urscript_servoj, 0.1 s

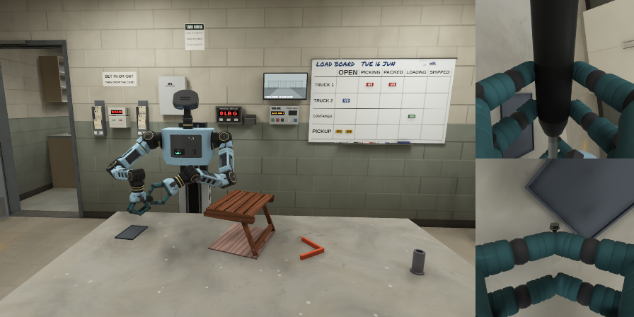R joints 39 40 -52 105 54 -98 102, 444 -181 60, 0 1 -100, 60 -80 -1, 0, tips 19 -4 109, 19 5 109, -19 5 109, -19 -6 106. L joints 38 9 -31 84 58 -55 126, 615 -49 211, 46 -77 -44, -13 -55 83, 21, tips 19 19 130, 19 -19 130, -19 -19 130, -19 19 130. Torso joints 691. Base. Camera 1825 425 625, -98 -6 -18, -6 100 0
servoj([0.6805, 0.6991, -0.9145, 1.8254, 0.9462, -1.7040, 1.7814]) # right
rq_move(255) # right
set_thumb([0.019, -0.004, 0.109]) # right
set_index([0.019, 0.005, 0.109]) # right
set_middle([-0.019, 0.005, 0.109]) # right
set_ring([-0.019, -0.006, 0.106]) # right
servoj([0.6606, 0.1619, -0.5452, 1.4662, 1.0063, -0.9543, 2.1924]) # left
rq_move(207) # left
set_thumb([0.019, 0.019, 0.130]) # left
set_index([0.019, -0.019, 0.130]) # left
set_middle([-0.019, -0.019, 0.130]) # left
set_ring([-0.019, 0.019, 0.130]) # left
set_torso([0.691])
set_base([0.000, 0.000, 0.0000])

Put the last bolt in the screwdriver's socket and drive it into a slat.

servoj([0.6892, 0.6825, -0.9189, 1.8149, 0.9416, -1.7144, 1.8977]) # right
set_thumb([0.019, -0.001, 0.106]) # right
set_index([0.019, -0.001, 0.104]) # right
set_middle([-0.019, -0.001, 0.104]) # right
set_ring([-0.019, -0.002, 0.104]) # right
servoj([0.6257, 0.1048, -0.5752, 1.3514, 0.9418, -0.9172, 2.3187]) # left
rq_move(240) # left
set_thumb([0.019, -0.003, 0.121]) # left
set_index([0.018, 0.016, 0.110]) # left
set_middle([-0.020, 0.017, 0.109]) # left
set_ring([-0.020, -0.017, 0.107]) # left
set_base([0.000, 0.000, 0.0001])
